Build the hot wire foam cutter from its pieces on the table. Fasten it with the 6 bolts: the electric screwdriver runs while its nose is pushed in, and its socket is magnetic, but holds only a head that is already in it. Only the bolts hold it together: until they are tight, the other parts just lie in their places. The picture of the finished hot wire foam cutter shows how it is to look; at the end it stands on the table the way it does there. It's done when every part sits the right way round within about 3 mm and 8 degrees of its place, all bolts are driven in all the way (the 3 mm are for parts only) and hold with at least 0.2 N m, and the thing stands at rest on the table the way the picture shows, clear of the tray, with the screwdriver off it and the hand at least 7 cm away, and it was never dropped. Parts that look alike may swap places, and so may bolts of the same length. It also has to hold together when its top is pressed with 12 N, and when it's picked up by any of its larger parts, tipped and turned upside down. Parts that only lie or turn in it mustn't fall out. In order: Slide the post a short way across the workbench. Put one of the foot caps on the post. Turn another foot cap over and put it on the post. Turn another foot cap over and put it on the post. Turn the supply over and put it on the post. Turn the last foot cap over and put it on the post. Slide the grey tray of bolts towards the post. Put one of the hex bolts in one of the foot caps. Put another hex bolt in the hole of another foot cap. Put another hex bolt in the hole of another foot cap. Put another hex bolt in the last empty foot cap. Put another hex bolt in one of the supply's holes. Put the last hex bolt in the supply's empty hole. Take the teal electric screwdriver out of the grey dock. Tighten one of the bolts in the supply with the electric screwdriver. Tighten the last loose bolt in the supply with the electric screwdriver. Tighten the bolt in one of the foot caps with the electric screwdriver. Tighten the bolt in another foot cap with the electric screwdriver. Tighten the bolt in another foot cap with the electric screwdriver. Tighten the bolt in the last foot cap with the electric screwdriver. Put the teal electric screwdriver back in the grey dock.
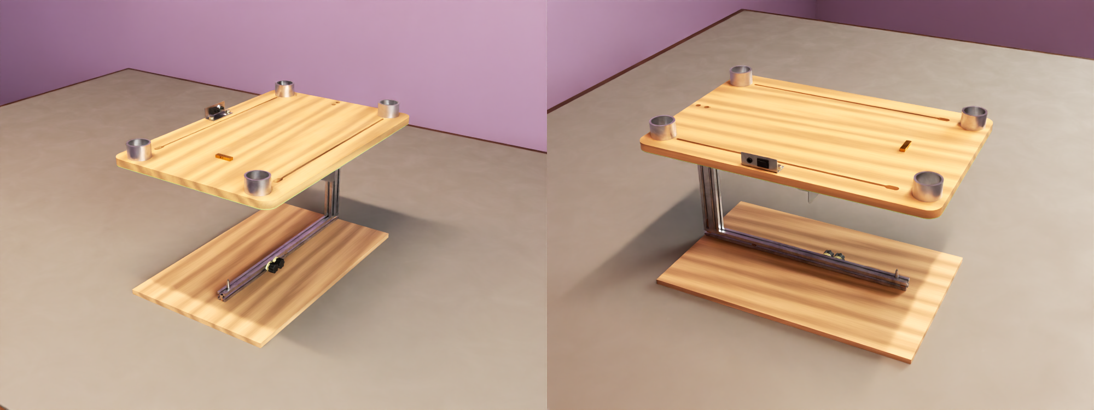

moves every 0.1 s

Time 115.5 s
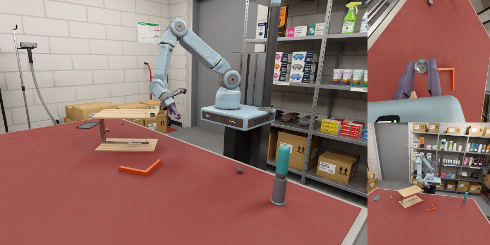C515 R492568531551559438481437425025e490465589

R477493525507524482500
R475493525506524482500
R474493527506524482500
R473493529505524481500
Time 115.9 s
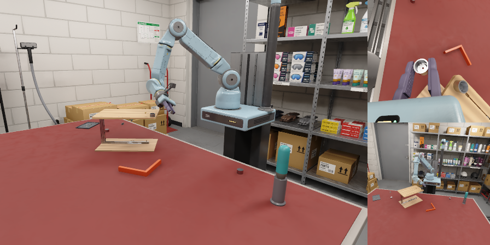C515 R481565543541553426440455434025e489464598

R472494530504524480500
R471495531504523479500
R471495533503522480500
R469496537502522480500
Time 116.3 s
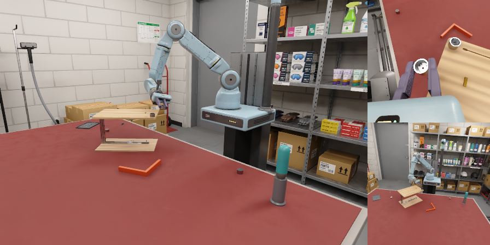C515 R469562557529546416411481459025e488465606

R471499537501520482500
R476502534501515486500
R483504526500510491500
R488504518500505496500
